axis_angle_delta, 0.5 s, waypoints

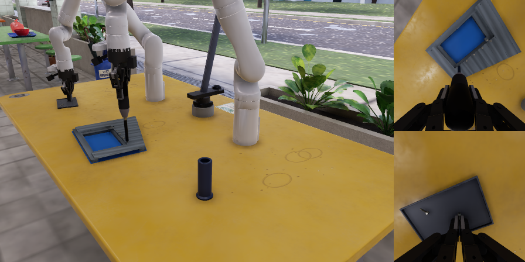R 426 -551 28, 0 0 -100, -61 -79 0, 2. L 437 104 213, 0 -2 -100, -74 -67 1, 37. Camera 914 1144 536, -56 -73 -39, -79 61 0

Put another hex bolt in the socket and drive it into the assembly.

right position: 0.0 0.2 1.3; rotation: 0.35 0.13 0.93 1.1; gripper: 0.0
left position: 0.0 0.0 -0.5; rotation: -0.43 -0.89 -0.13 0.1; gripper: 0.0
